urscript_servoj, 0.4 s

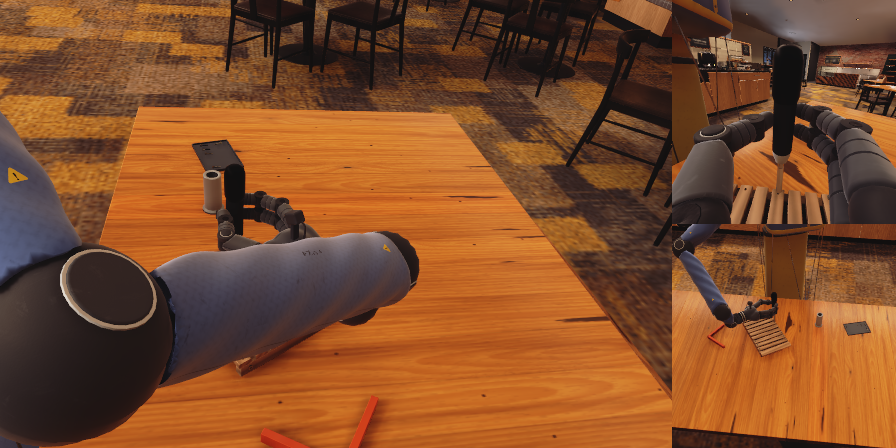R joints 33 58 -61 86 -67 65 89, 548 -269 182, -27 96 0, 96 27 0, 23, tips 0 -23 176, 15 22 178, -15 22 178. Torso joints 865. Base. Camera 274 -962 708, 46 67 -58, 86 -50 10
servoj([0.5847, 1.0143, -1.0617, 1.5069, -1.1616, 1.1302, 1.5552])
rq_move(217)
set_thumb([0.000, -0.023, 0.176])
set_index([0.015, 0.022, 0.178])
set_middle([-0.015, 0.022, 0.178])
set_torso([0.865])
set_base([0.000, 0.000, 0.0000])

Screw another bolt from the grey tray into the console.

servoj([0.5652, 1.0267, -1.0496, 1.5271, -1.1501, 1.1260, 1.5603])
rq_move(241)
set_thumb([0.000, 0.000, 0.166])
set_index([0.015, 0.003, 0.170])
set_middle([-0.015, 0.005, 0.172])
